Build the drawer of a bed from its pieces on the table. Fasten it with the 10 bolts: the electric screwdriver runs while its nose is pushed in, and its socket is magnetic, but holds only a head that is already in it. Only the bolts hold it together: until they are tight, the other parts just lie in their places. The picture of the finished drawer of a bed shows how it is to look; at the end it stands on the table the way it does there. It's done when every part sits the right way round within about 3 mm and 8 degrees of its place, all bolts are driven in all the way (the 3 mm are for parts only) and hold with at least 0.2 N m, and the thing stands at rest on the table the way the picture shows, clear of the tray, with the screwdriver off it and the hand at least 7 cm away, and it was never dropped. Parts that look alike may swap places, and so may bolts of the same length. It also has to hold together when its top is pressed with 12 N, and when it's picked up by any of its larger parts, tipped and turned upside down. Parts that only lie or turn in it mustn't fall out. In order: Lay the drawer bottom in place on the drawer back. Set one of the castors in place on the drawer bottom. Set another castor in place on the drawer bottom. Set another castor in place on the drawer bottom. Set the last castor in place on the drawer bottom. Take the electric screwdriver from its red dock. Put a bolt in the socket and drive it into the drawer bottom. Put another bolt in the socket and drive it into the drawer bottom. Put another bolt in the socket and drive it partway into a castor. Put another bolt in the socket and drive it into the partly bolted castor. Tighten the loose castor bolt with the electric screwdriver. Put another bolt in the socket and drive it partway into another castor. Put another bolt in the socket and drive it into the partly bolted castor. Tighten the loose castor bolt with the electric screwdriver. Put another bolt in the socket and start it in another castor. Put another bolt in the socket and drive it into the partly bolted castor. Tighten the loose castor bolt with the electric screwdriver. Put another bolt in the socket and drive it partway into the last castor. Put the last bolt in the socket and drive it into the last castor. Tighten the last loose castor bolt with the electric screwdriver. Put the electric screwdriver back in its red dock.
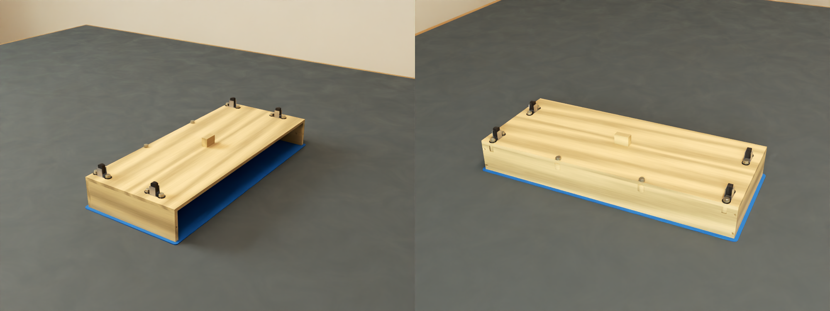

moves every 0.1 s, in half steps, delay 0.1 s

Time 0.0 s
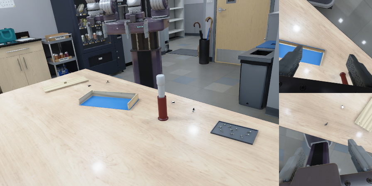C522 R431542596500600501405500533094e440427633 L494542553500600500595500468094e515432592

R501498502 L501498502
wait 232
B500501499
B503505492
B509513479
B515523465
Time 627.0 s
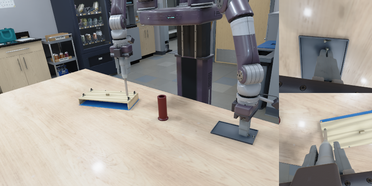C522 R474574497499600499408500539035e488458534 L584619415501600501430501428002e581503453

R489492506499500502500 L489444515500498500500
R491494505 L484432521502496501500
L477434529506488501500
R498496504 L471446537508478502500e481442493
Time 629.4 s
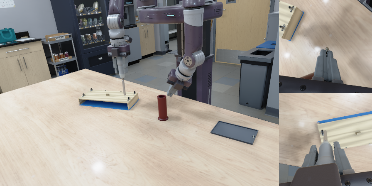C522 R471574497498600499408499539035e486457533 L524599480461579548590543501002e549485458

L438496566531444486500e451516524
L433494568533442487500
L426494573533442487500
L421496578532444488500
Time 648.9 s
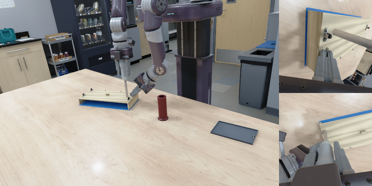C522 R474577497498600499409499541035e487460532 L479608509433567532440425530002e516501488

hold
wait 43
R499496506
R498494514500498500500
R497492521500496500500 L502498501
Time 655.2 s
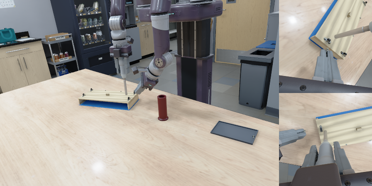C522 R473575502499600499408499539035e486457534 L487598491447574540508457590002e525487474

L481500475471552515500
L483500474468554516500
L483500474470554517500
L484498477473552516500
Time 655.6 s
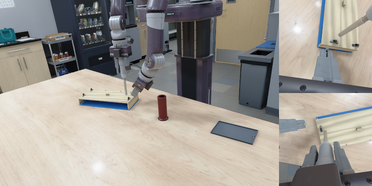C522 R473575502499600499408499539035e486457534 L483599485455578543549482585002e523487474

L487498481478544514500
L493496488484530510500
L496496494490518507500
L499498497495508502500
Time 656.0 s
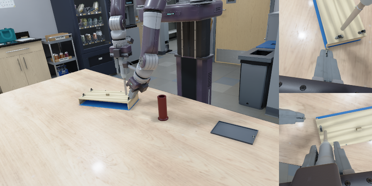C522 R473575502499600499408499539035e486457534 L480599481460580544573499569002e522488474

hold
L501498503500500500500
hold
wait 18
R503498504 L502500505501500503500
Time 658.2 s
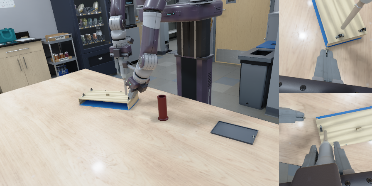C522 R473575502499600499408499539035e486457534 L480599480461581544574500567002e522488474

R505498503 L503504508505500504500
R513500501 L507506510508500506500
R518500500 L507508512509500509500
R516500499 L506508511507500508500
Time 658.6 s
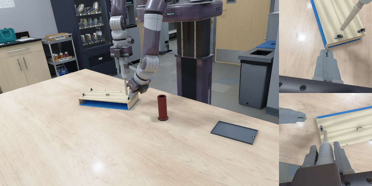C522 R474576502498600499408499539035e487457534 L481600481459578547574500567002e523490473

R511498501 L506504507506500505500
R505498503 L505502504
L502500505501500503500
hold
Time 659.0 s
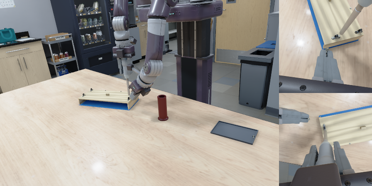C522 R476576501498600499408499539035e488457533 L482601483455574550574499567002e525494472

L501498503
hold
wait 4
R502498501
R502502501
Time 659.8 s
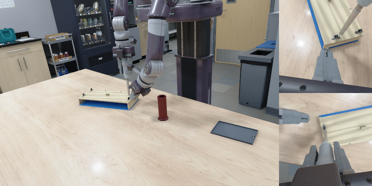C522 R476576501499600499408499539035e488457533 L482602483455574550574500567002e525494472

R501504503
R499506502
R500506500
R500506500
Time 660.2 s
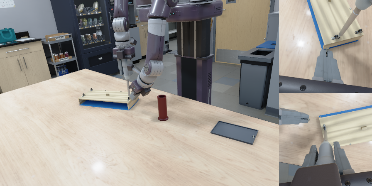C522 R476578501499600499408499539035e488458533 L482602483455574550574500567002e525494472

R500504500
hold
hold
hold
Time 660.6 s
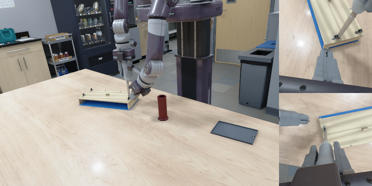C522 R476579501499600499408499539035e488460532 L482602483455574550574500567002e525494472

R499498502
hold
hold
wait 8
R501498503
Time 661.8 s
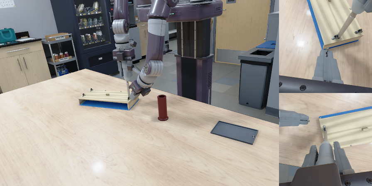C522 R476580501499600499408499539035e488460532 L482602483455574550574500567002e525494472

R502500501499490502500
R502500501499462502500
R502502501500436500500
R502502501500426500500
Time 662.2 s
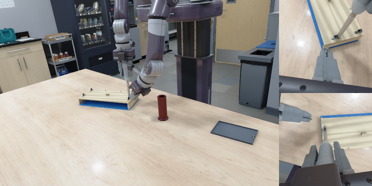C522 R476580500499600499402499520035e488460532 L482602483455574550574500567002e525495472

R504500502499424502500
R505500503499424502500
R505500503499426502500
R504500502499424502500
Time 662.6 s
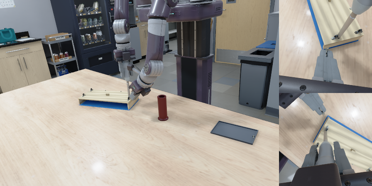C522 R477580500499600499407498463035e488460532 L482602483455574550574500567002e525495472

R503500504500434500500
R501498503500464500500
hold
hold
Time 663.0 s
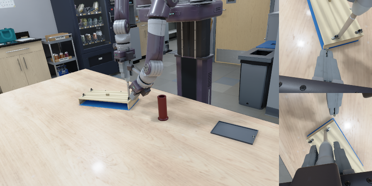C522 R477580501499600499427498431035e489460532 L482602483455574550574500567002e525494472

hold
hold
hold
hold
